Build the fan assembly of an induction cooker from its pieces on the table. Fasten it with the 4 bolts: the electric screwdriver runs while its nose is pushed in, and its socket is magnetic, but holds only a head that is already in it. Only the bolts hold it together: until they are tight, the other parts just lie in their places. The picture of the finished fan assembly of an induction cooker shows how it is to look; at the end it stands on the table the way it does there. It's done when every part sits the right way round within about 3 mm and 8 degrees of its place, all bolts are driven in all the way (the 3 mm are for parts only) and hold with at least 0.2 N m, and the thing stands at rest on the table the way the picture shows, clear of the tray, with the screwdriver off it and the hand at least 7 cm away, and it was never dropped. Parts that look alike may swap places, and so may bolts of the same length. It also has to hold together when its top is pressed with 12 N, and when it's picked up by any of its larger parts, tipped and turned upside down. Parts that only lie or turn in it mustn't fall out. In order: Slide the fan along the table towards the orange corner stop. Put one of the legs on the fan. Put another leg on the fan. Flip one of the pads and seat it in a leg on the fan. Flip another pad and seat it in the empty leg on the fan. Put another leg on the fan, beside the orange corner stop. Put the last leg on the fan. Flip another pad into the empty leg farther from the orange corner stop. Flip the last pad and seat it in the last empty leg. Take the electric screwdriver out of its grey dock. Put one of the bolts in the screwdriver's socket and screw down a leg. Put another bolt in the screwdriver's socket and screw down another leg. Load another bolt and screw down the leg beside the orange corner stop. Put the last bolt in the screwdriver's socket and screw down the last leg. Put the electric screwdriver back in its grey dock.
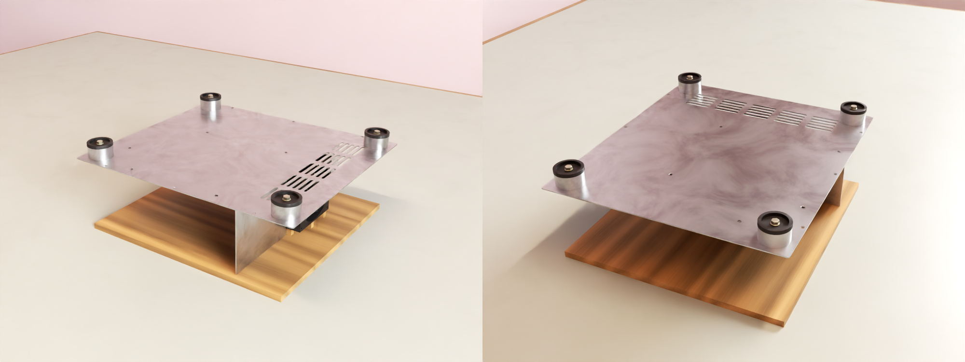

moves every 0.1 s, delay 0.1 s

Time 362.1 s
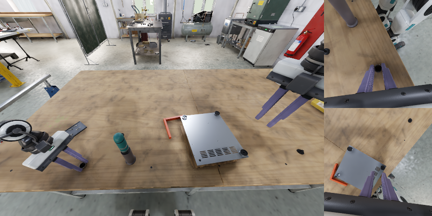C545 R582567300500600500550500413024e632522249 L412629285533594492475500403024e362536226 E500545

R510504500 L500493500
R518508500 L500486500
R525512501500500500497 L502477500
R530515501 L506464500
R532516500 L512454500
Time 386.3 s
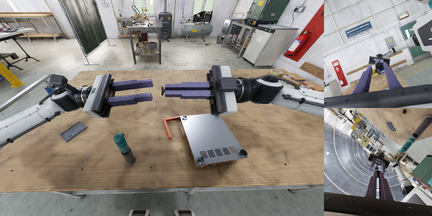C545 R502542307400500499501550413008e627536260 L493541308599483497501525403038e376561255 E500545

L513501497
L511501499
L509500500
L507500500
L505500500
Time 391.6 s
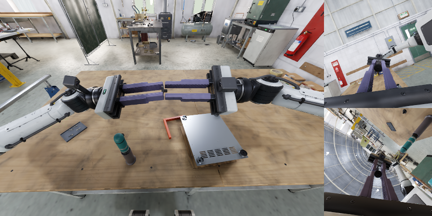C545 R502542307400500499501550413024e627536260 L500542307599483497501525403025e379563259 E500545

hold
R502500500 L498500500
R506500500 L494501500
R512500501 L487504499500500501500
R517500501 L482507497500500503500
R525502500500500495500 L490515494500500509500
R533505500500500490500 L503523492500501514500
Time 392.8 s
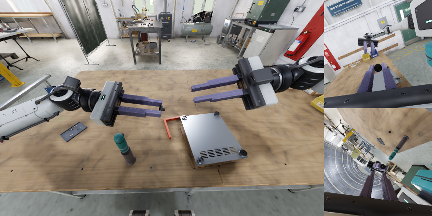C545 R523545307404527499514548413024e633530247 L500556302599515496492524403025e375552259 E500545

R525511497500500482500 L514523495500500518500
R525511496500500482500 L513522494500500517500
R525510497500500483500 L514521493500500517500
R525510497500499483500e499490499 L514520493500500517500
R526511497500499482500 L513521493500500517500e522472524
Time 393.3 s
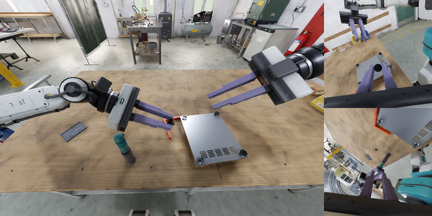C545 R537551305418558500529541413024e634526244 L508569299588546496485520403025e381540270 E500545

R525511497500500482500e498491502 L512521493500500517500
R525512496500500482500 L513521494501500517500e530472524
R526512497500500482500 L513520494500500517500
R526509498500500482500 L512517494500500517500
R525511497500500482500 L512519492500499517500
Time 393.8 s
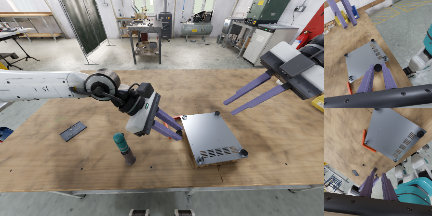C545 R551556304442582500541529414024e633521244 L516579295569572495479514403025e396524283 E500545

R526512496500500482500 L512519493501499517500
R526511496500499482500 L511518493501500517500
R526509496500500482500e497490504 L511518493501500517500
R527509497500500482500 L512518493500500517500
R528508496500500483500 L513518493500500516500
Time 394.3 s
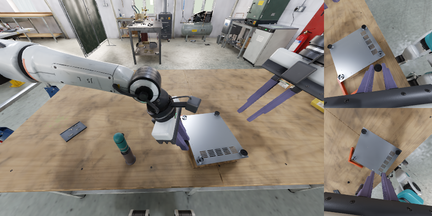C545 R566563302473596500548514414024e632518247 L522591291541591496476507403025e421514292 E500545

R528508497500500484500 L513519493501500514500
R527506497500500486500 L512518492501500512500
R521505498499500491500 L510515494500500508500
R514504499 L508510496500500503500
R506502500500500499500 L504505498
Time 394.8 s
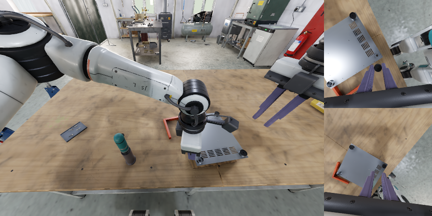C545 R581567300499600500550500414024e631517247 L529601288517598496475501403025e445513294 E500545

hold
L500500500500500500500
R500500500
hold
hold
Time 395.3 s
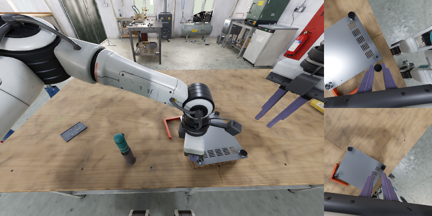C545 R582567300500600500550500414024e632518246 L530602287517599496475501403025e447513294 E500545

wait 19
L501500500500500499500
L503500499499500498500
L506500498498500495500
L511500497498500491500
L514500496497500488500
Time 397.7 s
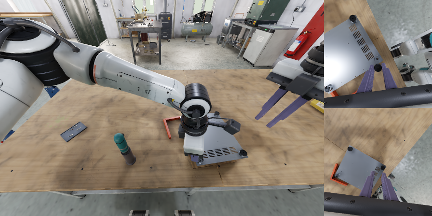C545 R582567300500600500550500414024e632518246 L532602287522597495475500403025e446514295 E500545

L516501496496500486500
L514504496497500487500
L509507497498500493500
L504508499499500497500
L501506500
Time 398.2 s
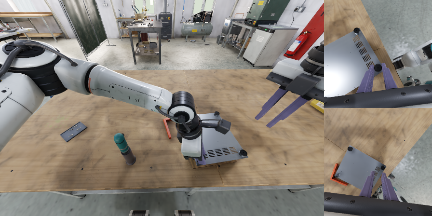C545 R582567300500600500550500414024e632518246 L539604285540591490475500403025e439522297 E500545

L499505500
hold
L500502500
hold
L500500501
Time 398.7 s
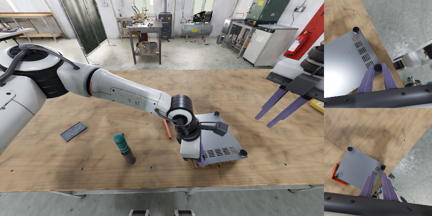C545 R582567300500600500550500414024e632518246 L539606285541591490475501403025e439523297 E500545

hold
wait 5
L500501500
L500502499
L500503499
hold
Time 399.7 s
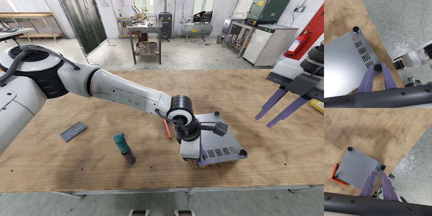C545 R582567300500600500550500414024e632518246 L539607285541591490475501403025e439524297 E500545

L500501500
hold
L499501501
L498500501500500502500
L498500501501500505500
L499501500503500508500
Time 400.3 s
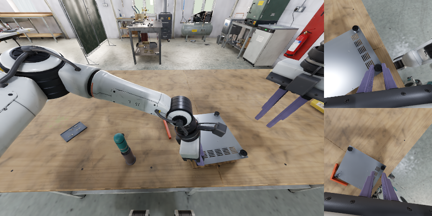C545 R582567300500600500550500414024e632518246 L538607285540591490475500403025e439524297 E500545

L499502500503500510500
L499501500503500511500
L499501501503500511500
L499501500503499509500
L498501500502500506500
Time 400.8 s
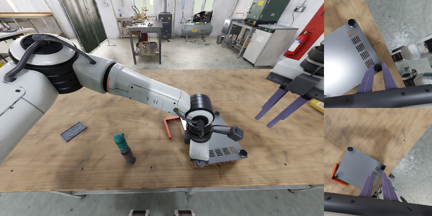C545 R582567300500600500550500414024e632518246 L538608285522597495475500403025e451519295 E500545

L499500501501500503500
L501500500
L502500499
L503500499
hold
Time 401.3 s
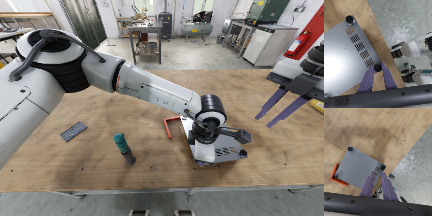C545 R582567300500600500550500414024e632518246 L538608285517599497475501403025e455518294 E500545

L501501500
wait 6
L500500500500500500514
L500500500500500500510
hold
hold
